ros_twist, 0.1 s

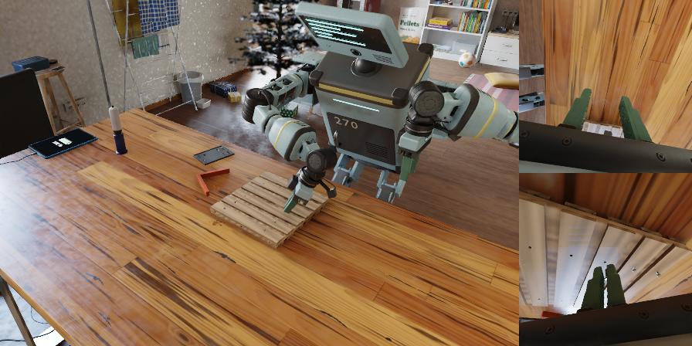R 522 -35 58, 19 -39 -90, 86 50 -3, 6. L 432 279 267, -1 0 -100, 100 -4 -1, 41. Base. Camera 1392 498 818, -68 -51 -53, -60 80 1

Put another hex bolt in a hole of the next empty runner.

right_twist: {linear: {x: -0.001, y: -0.002, z: -0.029}, angular: {x: 0.00, y: 0.00, z: 0.00}}
right_gripper: {position: 0.000}
left_twist: {linear: {x: 0.000, y: 0.000, z: 0.000}, angular: {x: 0.00, y: 0.00, z: 0.00}}
left_gripper: {position: 0.041}
cmd_vel: {linear: {x: 0.000, y: 0.000}, angular: {z: 0.00}}
